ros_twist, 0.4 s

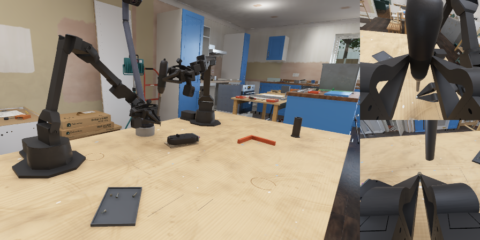R 209 -101 120, 90 3 -43, 3 -100 0, 2. L 238 -108 302, -21 -93 -29, -98 19 11, 32. Camera 836 -689 337, -64 74 -23, 75 66 4

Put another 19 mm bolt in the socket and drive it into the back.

right_twist: {linear: {x: 0.000, y: 0.000, z: 0.000}, angular: {x: 0.00, y: 0.00, z: 0.00}}
right_gripper: {position: 0.000}
left_twist: {linear: {x: 0.015, y: 0.023, z: -0.028}, angular: {x: -0.01, y: 0.07, z: -0.02}}
left_gripper: {position: 0.022}
